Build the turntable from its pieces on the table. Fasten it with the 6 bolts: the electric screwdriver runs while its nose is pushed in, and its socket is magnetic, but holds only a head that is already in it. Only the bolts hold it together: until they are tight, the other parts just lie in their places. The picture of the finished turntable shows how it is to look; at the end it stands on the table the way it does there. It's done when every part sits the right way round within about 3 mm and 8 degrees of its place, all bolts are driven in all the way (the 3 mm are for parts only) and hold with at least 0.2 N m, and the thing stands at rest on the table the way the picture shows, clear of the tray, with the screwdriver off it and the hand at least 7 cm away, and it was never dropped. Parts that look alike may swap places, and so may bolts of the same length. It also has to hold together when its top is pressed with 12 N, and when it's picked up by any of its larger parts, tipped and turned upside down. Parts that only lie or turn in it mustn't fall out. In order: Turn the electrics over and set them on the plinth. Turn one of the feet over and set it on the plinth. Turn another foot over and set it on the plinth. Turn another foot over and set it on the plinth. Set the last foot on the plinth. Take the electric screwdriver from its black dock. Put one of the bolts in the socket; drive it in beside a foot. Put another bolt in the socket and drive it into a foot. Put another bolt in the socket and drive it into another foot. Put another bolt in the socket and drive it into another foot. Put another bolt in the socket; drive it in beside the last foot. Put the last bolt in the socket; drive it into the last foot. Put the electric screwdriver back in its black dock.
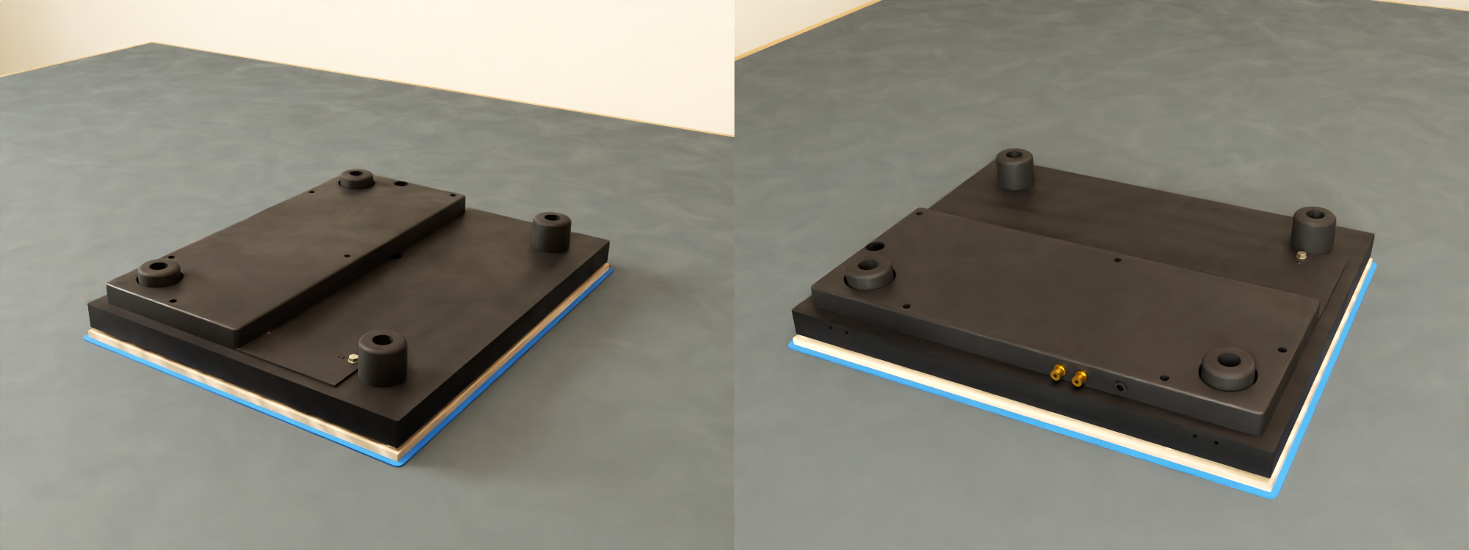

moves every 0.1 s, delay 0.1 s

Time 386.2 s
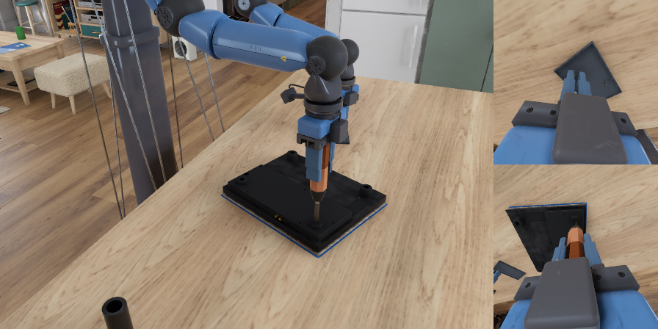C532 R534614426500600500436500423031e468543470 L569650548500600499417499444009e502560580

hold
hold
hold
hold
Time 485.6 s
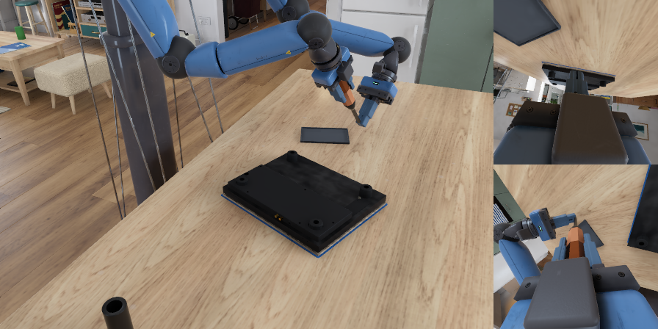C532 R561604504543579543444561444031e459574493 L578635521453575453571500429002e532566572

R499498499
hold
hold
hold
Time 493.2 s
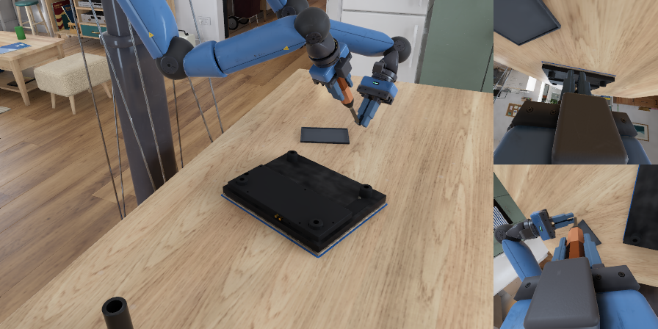C532 R559601500542581541441559444031e458574492 L578635521454577455571501429009e532566572

R502500464494506508500 L502503498515498490500
R508501459492507511500 L502504498519496486500
R513499455489507514500 L504503498522494482500
R516498454487507516500 L505502499521493481500
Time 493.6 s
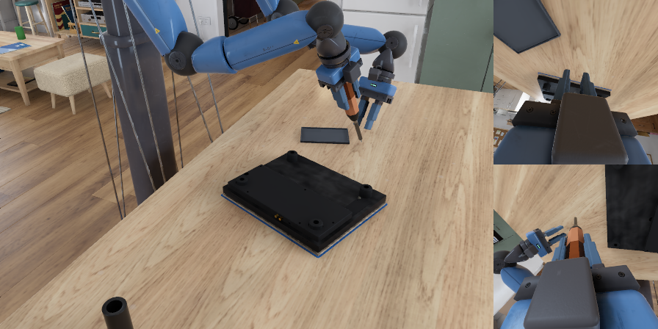C532 R560602483533590528428543445031e465570488 L579637520471592475574505433031e525570569

R516499457486507517500 L504500501517494483500
R514500462487506516500 L503499501513495485500
R511499469489505514500 L502498500509496489500
R507499476492504511500 L501499500505497493500
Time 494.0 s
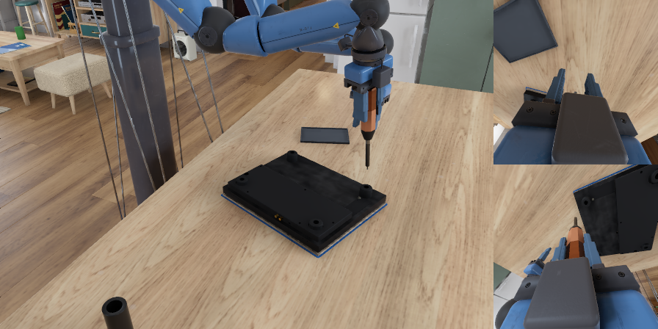C532 R567602465510599508416513447031e483556483 L580637520496600496580501441040e516573567

R503501484494503507500
R500502490496502504500
R499500496
hold
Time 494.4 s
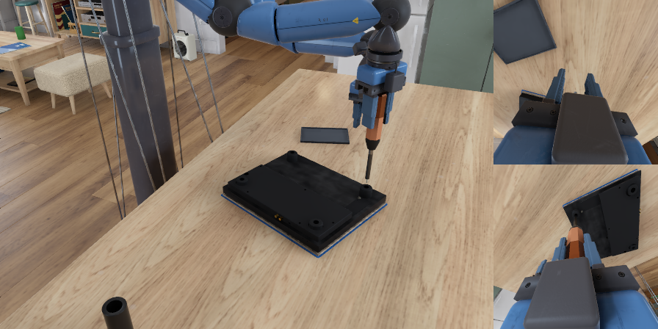C532 R568603458500600500413500450031e491546480 L581637520501600499582499442040e514574566

hold
hold
hold
hold
hold
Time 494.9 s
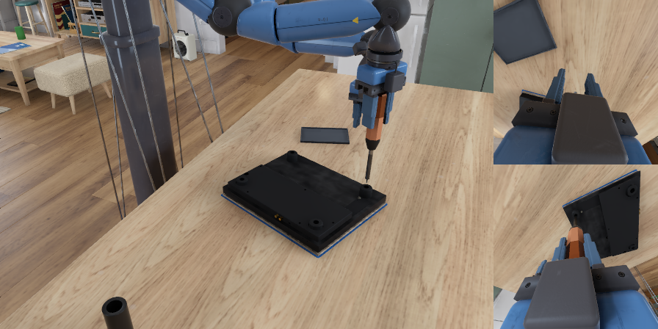C532 R568603458500600500413500450031e491546480 L581637520500600499582499442040e514574566

hold
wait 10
R500498499
R499499497
hold
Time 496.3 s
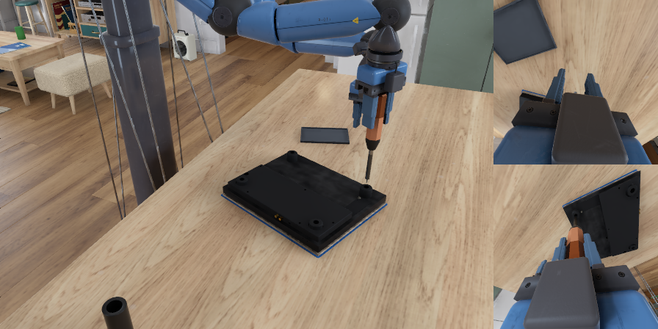C532 R568603458500600500413500450031e491546480 L581637520500600499582499442040e514574566

hold
hold
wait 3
R500498500
hold
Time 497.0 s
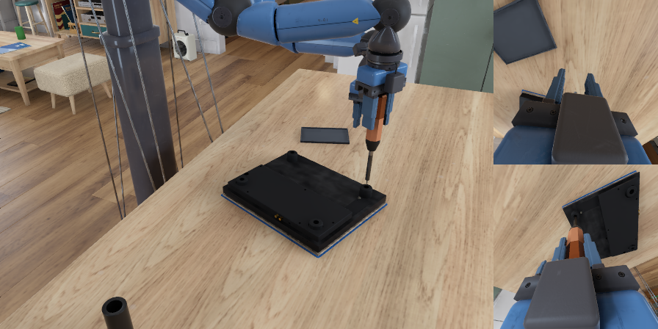C532 R568604457500600500413500450031e491546480 L581637520500600499582499442040e514574566

hold
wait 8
R499500501
R499502501
R500504500
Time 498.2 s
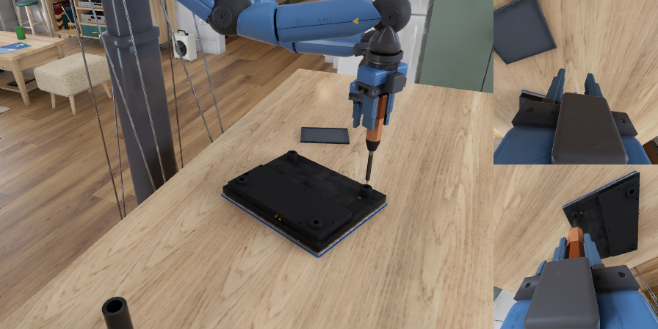C532 R568604457500600500413500450031e491546480 L581637520500600499582499442040e514574566

R500505500
R499505500
R499505501
R500505501
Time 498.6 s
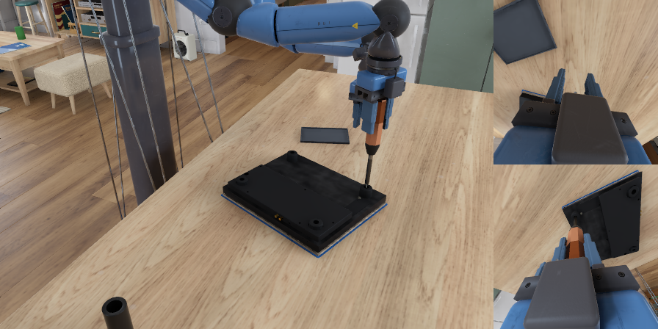C532 R568606457500600500413500450031e491546480 L581637520500600499582499442040e514574566

R500505500
R499505500
R499505500
R499505501
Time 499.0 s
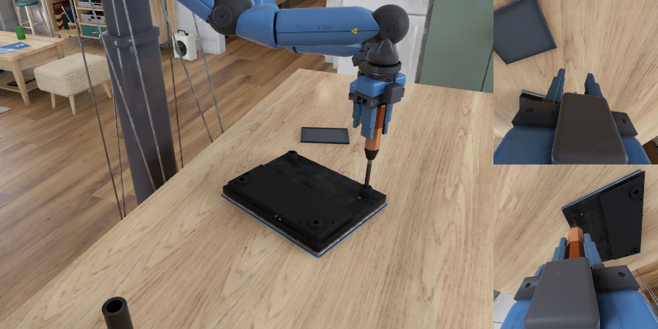C532 R568609457500600500413500450031e491546480 L581637520500600499582499442040e514574566

R499505501
R500505500
R500505500
R499506500
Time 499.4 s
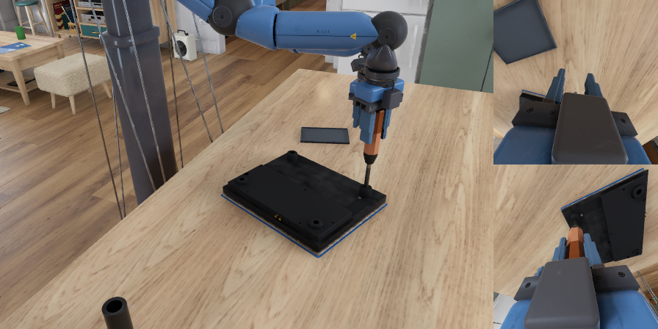C532 R568612457500600500413500450031e491546480 L581637520500600499582499442040e514574566

R499508501
R499509500
R499510500
R500499500
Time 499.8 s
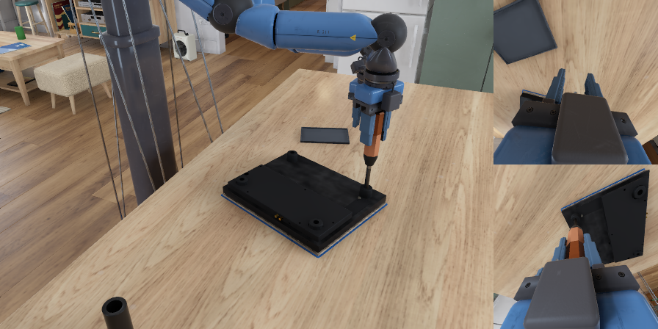C532 R568613457500600500413500450031e492545480 L580637520501600499582499442040e514574566

hold
hold
R500502500
hold
